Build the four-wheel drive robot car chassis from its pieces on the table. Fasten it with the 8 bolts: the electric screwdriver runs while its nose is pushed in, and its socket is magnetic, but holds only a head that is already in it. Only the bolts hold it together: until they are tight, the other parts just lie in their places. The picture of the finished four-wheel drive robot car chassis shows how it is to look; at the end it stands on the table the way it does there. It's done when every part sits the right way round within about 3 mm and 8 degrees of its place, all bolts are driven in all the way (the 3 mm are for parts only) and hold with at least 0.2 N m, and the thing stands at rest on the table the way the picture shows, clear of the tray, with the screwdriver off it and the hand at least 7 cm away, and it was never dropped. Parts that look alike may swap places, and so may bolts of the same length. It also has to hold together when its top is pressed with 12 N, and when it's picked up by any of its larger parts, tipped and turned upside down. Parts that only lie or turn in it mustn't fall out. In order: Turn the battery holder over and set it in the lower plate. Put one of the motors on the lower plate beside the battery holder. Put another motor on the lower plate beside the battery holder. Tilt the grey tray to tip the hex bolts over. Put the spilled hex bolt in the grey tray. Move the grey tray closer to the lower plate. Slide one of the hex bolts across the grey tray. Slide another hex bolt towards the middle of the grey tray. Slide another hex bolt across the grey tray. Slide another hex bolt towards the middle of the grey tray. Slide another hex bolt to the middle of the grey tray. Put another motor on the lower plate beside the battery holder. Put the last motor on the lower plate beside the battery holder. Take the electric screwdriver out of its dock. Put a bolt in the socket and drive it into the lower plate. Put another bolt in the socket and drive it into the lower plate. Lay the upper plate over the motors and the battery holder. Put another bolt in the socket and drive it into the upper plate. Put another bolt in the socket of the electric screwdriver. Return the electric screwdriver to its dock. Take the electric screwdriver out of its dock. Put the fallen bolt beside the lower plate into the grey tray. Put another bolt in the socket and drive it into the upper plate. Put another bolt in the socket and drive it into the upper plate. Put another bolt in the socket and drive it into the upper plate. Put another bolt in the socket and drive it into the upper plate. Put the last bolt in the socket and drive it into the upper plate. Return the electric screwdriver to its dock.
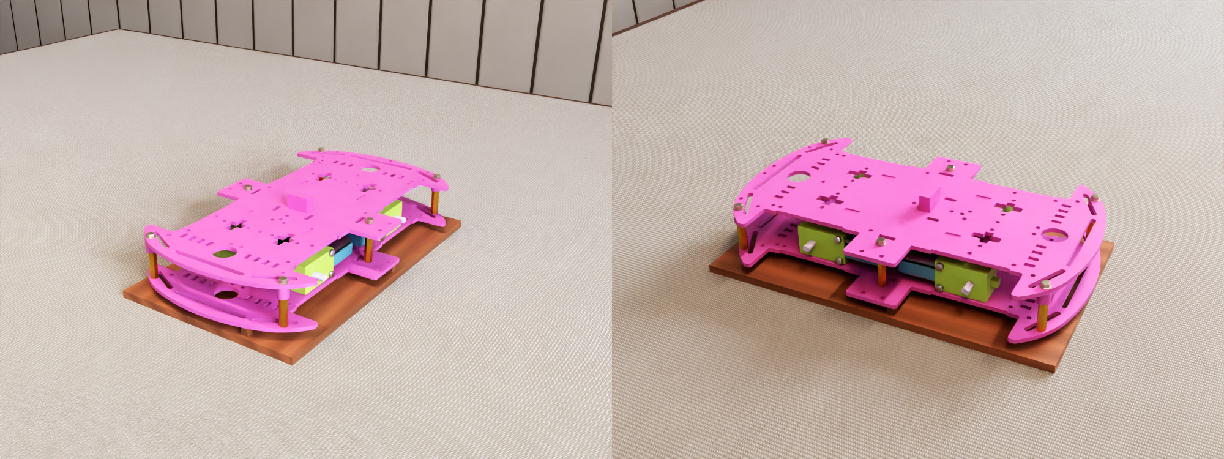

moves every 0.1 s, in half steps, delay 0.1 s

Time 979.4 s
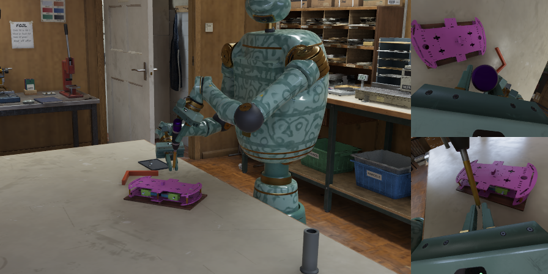C513 R472640715519550416403498477013e522610801 L475606699452587503439464570031e536574635

hold
hold
hold
hold
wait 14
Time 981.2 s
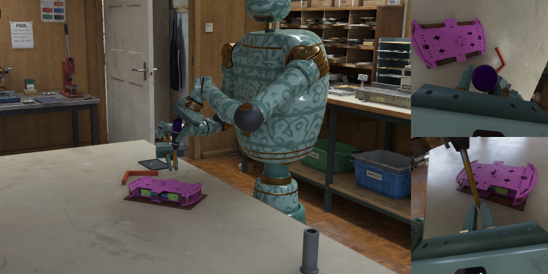C513 R472640715519550416403498477013e522610801 L475606699452587503439464570031e536574635

hold
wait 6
L500496500
R501490506502500500500 L497484496498502500500
R501480508502500500503 L491472493494506501500
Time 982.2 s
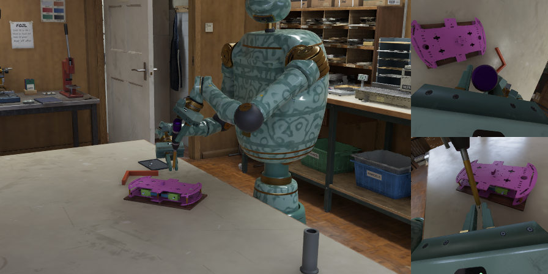C513 R472638716519551416403498477013e522610802 L474604698451587502440465572031e536573635

R512484476502498500500e502504486 L470472501486520502500
R527492435502498502495 L445474510476534504500
R535492414504500501500 L428474517470542503500
R542490407e509512438 L413474527475546510467
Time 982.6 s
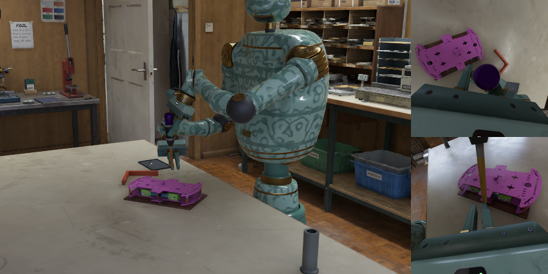C513 R477636703519554418403499477011e522612796 L461599699453588495462485591036e527565641

R542490405502498500500 L417472529477548510500
R538492407504498501500e508506430 L426474519475546508500
R534496416504498501500 L453492513481532507500
R531502426502500502503 L481514509491518505500
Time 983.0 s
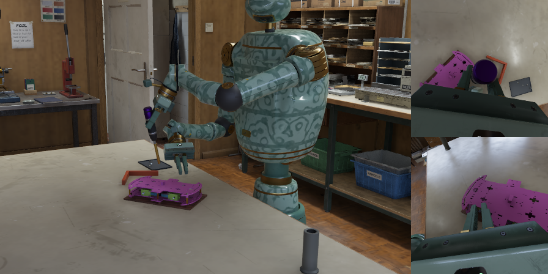C513 R485635683520556419403499475011e524613781 L448597703448585495491500600032e521560650

R523512452502500502500 L488526504496508503500
R513522478 L486530498
R503518495500500500496 L490518500
R502508500
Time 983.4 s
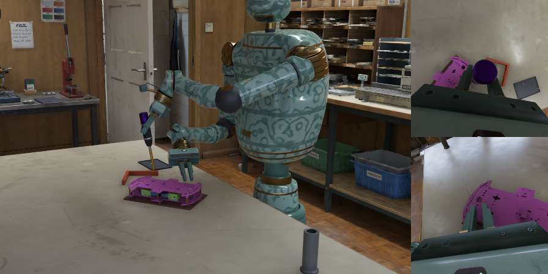C513 R488639678520556420403499475009e525613776 L445602703447585495493501600032e521562652

L502498502
L502498500
hold
hold
hold
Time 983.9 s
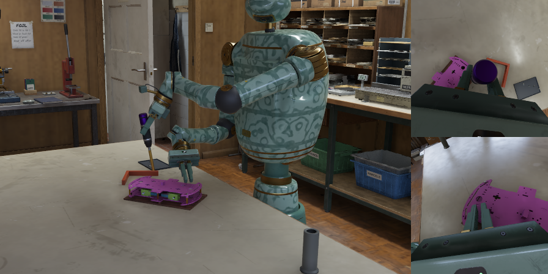C513 R488639678520556420403499475009e525613776 L445602703447585495493501600032e521562652

hold
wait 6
Le510534515
L500496502e519562531
Le522566541
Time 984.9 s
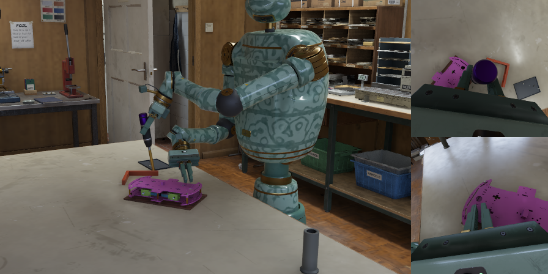C513 R488639678520556420403499475009e525613776 L445602703448585496493501600032e523569655

Le523562547
Le524558551
Le525552557
R500498500 L502498500e530558574
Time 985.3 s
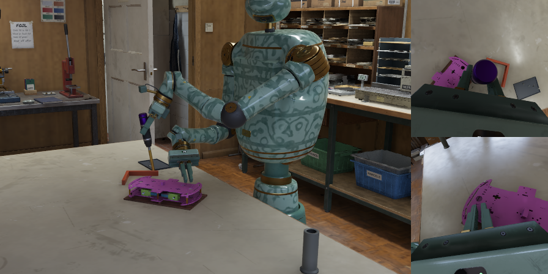C513 R488639678520556420403499475009e525613776 L445601703447584495493501600032e526577661

hold
Le512520528
hold
hold
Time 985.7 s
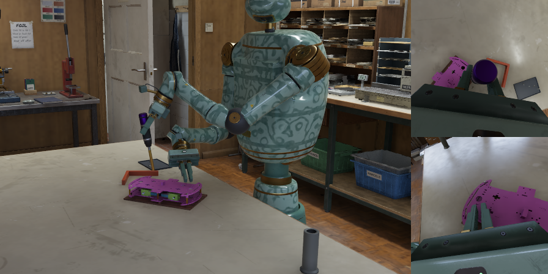C513 R488639678520556420403499475009e525613776 L445602703447585495493501600032e530584671

hold
hold
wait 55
R502500500 L500500500
R502504502 L494506503
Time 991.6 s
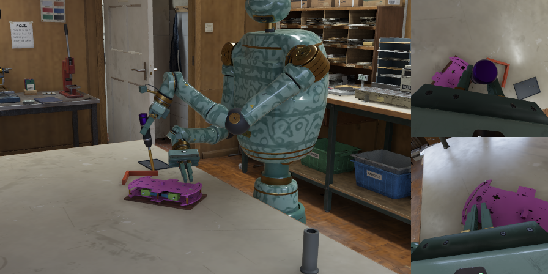C513 R488639678520556420403499475009e525613776 L445602703447585495493501600032e530584671

R500508502 L490512503
R500508500 L490514503
R500508500 L492510503
R500508500 L496504503
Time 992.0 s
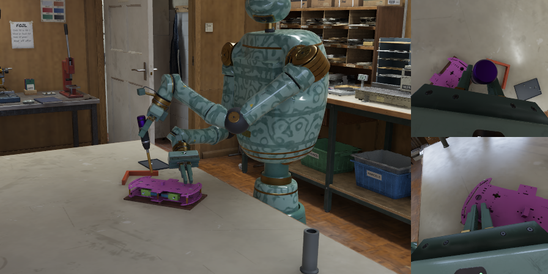C513 R488641678520556420403499475009e525613776 L443605704447585495493501600032e529583672

R500508502 L500502502
hold
L500500500
hold
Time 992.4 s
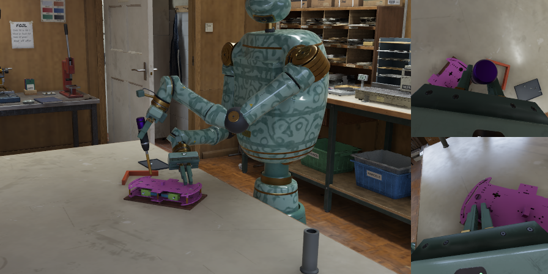C513 R488641678520556419403499475009e525613776 L443606704447585495493501600032e529583672

L500498500
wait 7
L502500500
hold
hold
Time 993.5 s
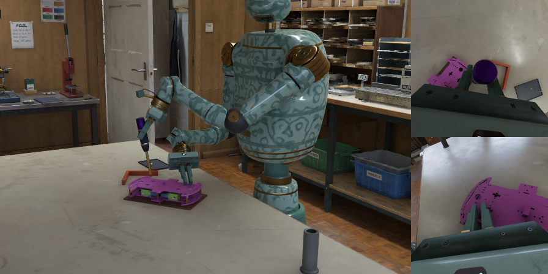C513 R488641678520556419403499475009e525613776 L443607704447585495493501600032e529584672

hold
hold
hold
hold
hold
hold
hold
L500498500
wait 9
L502500500
hold
hold
L500498500
hold
L500498500
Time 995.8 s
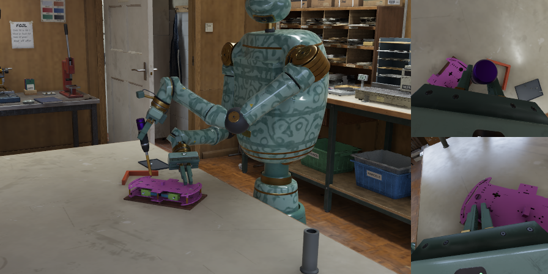C513 R488641678520556419403499475009e525613776 L443607704447585495493501600032e529584672

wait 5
L502500500
L502502500
L500502500
L500502500
hold
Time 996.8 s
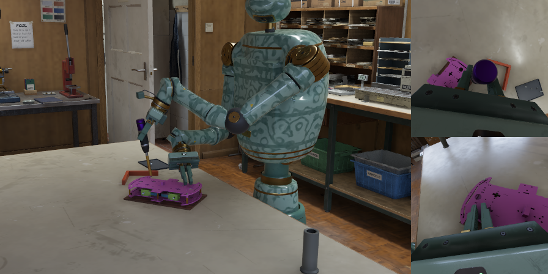C513 R488641678520556419403499475009e525613776 L443608704447585495493501600032e529584671

L502500500
L500500500
L500502500
hold
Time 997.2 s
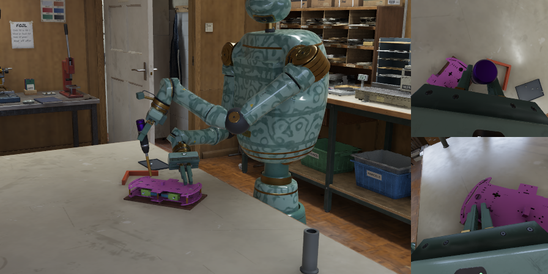C513 R488641678520556419403499475009e525613776 L443608704447585495493501600032e529584671

hold
hold
hold
hold
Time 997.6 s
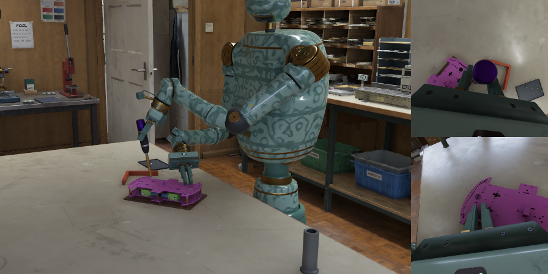C513 R488641678520556419403499475009e525613776 L443608704447585495493501600032e529584671

L500500500
hold
hold
hold
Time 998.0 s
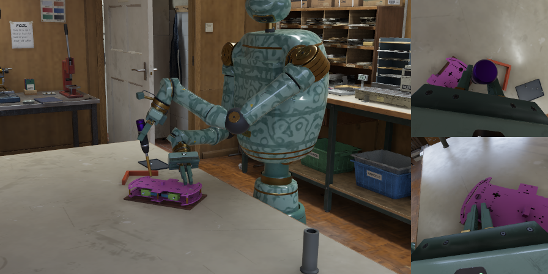C513 R488641678520556419403499475009e525613776 L443608704447585495493501600032e529584671

Le521524556
hold
hold
hold
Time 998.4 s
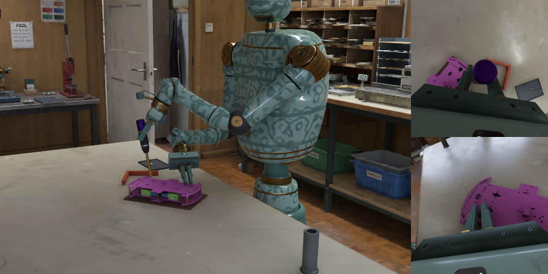C513 R488641678520556419403499475009e525613776 L443608704447585495493501600032e532587678

hold
hold
hold
hold
hold
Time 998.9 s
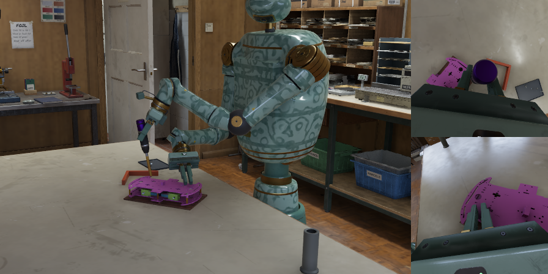C513 R488641678520556419403499475009e525613776 L443608704447585495493501600032e532587679

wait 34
L500502500
L500504500
L500506500
L500508500
L500508498
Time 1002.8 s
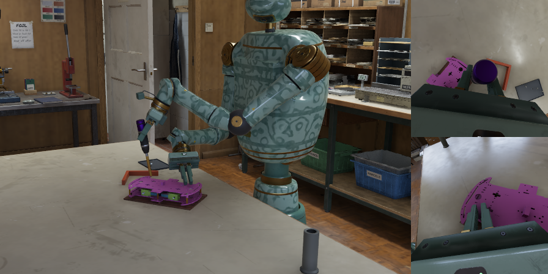C513 R488641678520556419403499475009e525613776 L443609704447585495493501600032e532587679

L500508498
hold
L500508502
L500508502
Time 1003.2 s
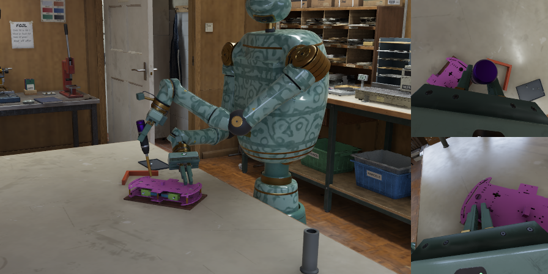C513 R488641678520556419403499475009e525613776 L443609704447585495493501600032e532587678

L500508500
L498510500
hold
hold
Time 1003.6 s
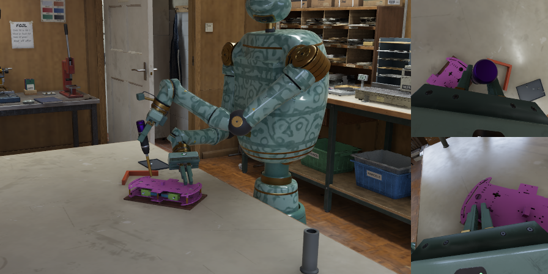C513 R488641678520556419403499475009e525613776 L443609704447585495493502600032e532587678

L500508500
hold
L500510500
hold
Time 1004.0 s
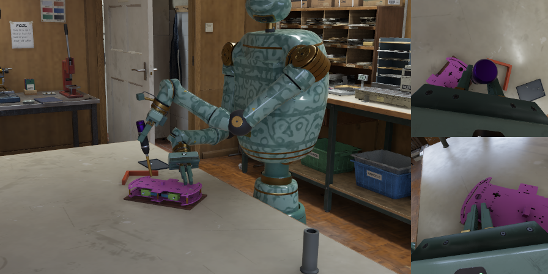C513 R488641678520556419403499475009e525613776 L443609704448585494493502600032e532587678

L498510502
hold
L498498502
L498504502
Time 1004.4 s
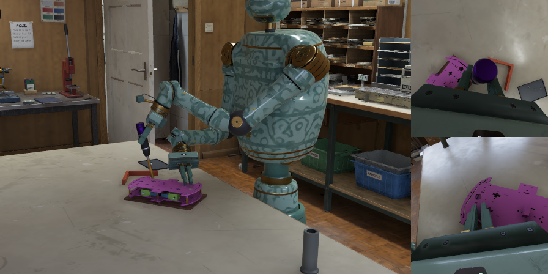C513 R488641678520556419403499475009e525613776 L443611704448585495493502600032e532587678

L498508502
L498510502
L498510502
L496508503
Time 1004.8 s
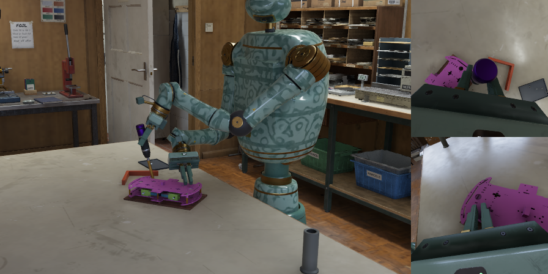C513 R488641678520556419403499475009e525613776 L443614704449586495493502600032e533588678

hold
hold
hold
hold
